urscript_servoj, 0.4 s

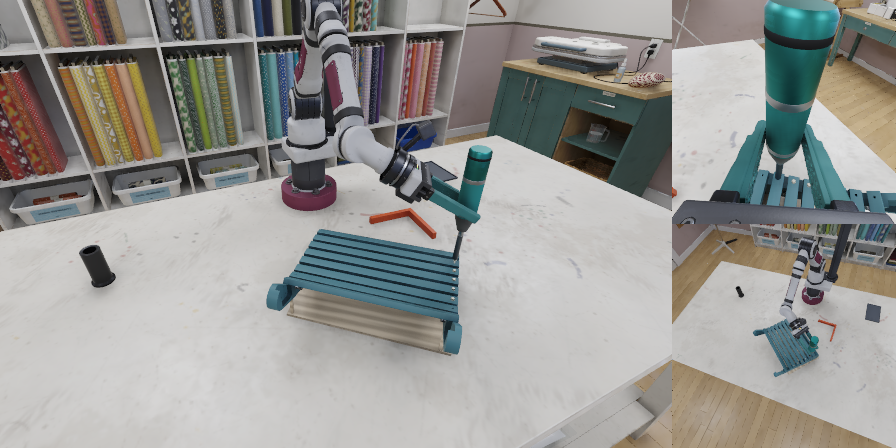R joints 9 35 102 70 63 32, 522 118 220, 49 74 -46, 84 -55 0, 38. Camera 926 -336 564, -75 35 -56, 42 91 0
servoj([0.1523, 0.6149, 1.7858, 1.2222, 1.1021, 0.5666])
rq_move(135)

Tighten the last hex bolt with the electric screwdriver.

servoj([0.1523, 0.6162, 1.7849, 1.2215, 1.1034, 0.5678])
rq_move(255)
